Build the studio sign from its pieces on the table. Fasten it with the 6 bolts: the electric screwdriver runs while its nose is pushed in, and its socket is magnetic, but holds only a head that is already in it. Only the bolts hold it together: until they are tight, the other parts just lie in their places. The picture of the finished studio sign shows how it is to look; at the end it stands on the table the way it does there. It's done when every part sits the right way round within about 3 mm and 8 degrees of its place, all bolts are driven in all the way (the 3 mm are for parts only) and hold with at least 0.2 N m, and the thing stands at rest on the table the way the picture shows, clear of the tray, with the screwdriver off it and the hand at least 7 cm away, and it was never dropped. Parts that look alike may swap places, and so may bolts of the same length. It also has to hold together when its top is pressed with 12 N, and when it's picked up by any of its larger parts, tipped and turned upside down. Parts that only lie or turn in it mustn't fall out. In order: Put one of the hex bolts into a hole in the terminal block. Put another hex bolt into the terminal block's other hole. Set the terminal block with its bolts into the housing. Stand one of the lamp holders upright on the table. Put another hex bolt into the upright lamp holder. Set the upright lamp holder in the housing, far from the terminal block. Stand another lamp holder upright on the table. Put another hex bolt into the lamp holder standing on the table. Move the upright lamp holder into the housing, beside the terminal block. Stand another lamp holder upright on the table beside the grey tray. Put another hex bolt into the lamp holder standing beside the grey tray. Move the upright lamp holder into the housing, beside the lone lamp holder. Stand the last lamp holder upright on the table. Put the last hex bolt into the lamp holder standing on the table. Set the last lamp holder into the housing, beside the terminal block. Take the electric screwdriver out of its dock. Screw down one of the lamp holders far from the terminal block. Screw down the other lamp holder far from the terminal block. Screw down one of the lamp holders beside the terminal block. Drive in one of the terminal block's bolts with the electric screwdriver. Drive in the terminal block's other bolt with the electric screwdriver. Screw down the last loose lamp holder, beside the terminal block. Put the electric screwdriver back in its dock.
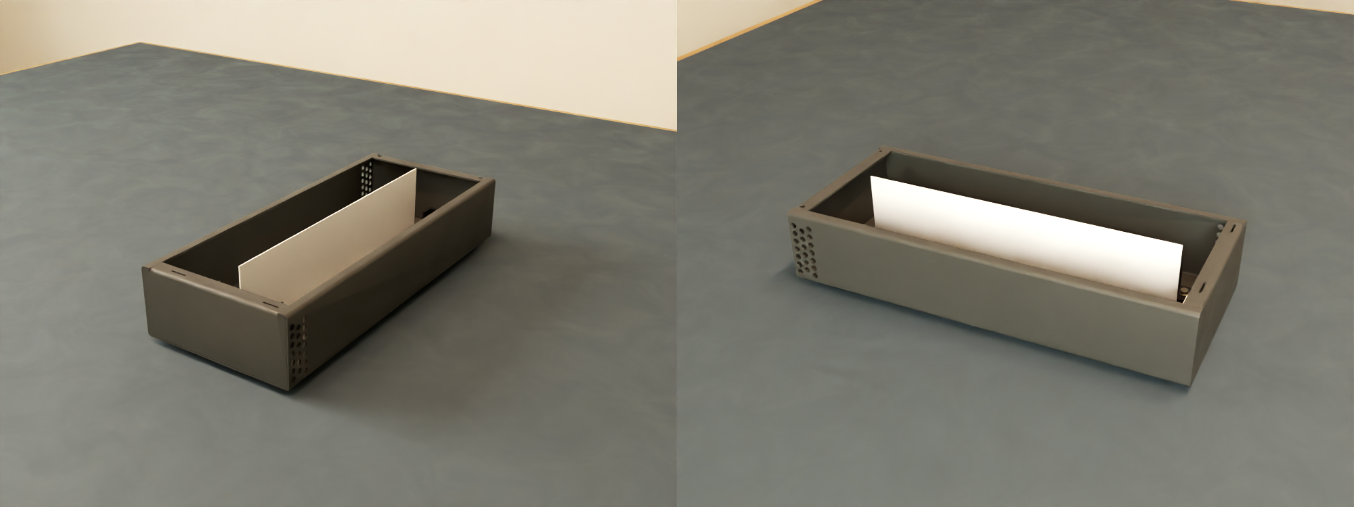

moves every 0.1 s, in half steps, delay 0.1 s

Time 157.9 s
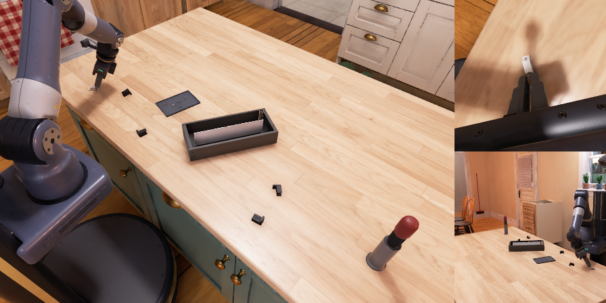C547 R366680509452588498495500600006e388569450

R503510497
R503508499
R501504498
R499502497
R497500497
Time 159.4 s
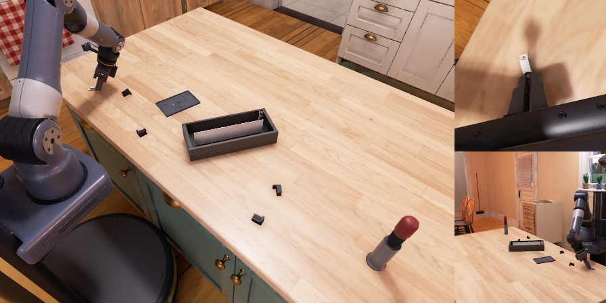C547 R366684509452588498495500600006e388571452

R503504499
hold
R501506498
R501498498
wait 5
R501500498500500500506
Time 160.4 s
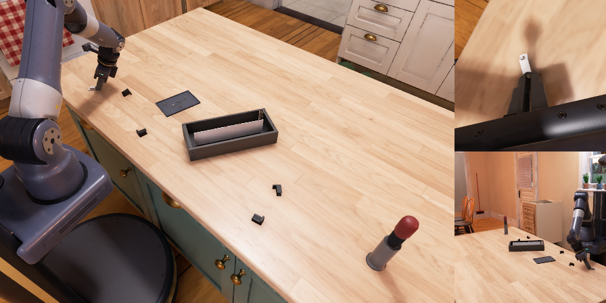C547 R366684509452588498495500600006e388571452

hold
hold
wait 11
R501496498
R503494499
R504490500
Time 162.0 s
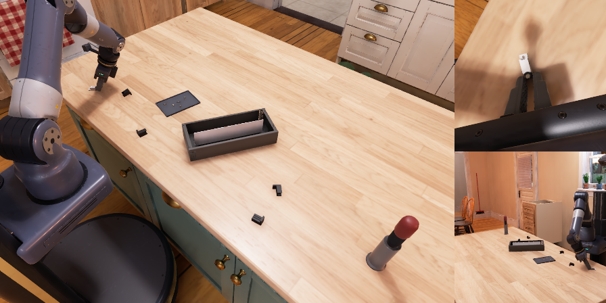C547 R366684509452588498495500600012e388571452

R510482498502500496500
R518474495500498489500
R530470487500494476500
R542474479499492462521
R559476474499490447500
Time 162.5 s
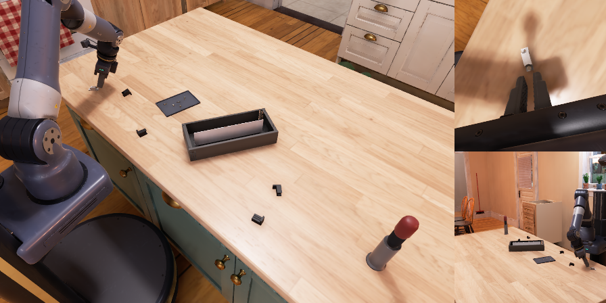C547 R370679508460592497493500600012e387567448

R575478474502488435500
R580480472504486430500
R583482471507484429500
R584484471511482430500
R588484473512478431500
